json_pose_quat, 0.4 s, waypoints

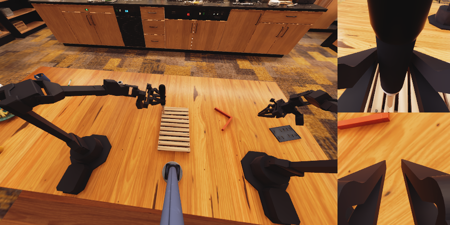R 341 -480 124, 12 42 -90, 78 -60 -18, 17. L 332 83 200, 10 -94 -32, -99 -11 0, 30. Camera -87 8 659, 58 6 -81, 11 -99 0
{"right": {"position": [0.341, -0.480, 0.124], "rotation": [0.170, -0.884, -0.411, -0.147], "gripper": 0.017}, "left": {"position": [0.332, 0.083, 0.200], "rotation": [0.389, 0.605, -0.543, 0.433], "gripper": 0.030}}

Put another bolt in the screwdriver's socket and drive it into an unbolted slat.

{"right": {"position": [0.331, -0.572, 0.114], "rotation": [0.085, -0.948, -0.295, -0.078]}, "left": {"position": [0.332, 0.085, 0.198], "rotation": [0.387, 0.603, -0.546, 0.435], "gripper": 0.025}}
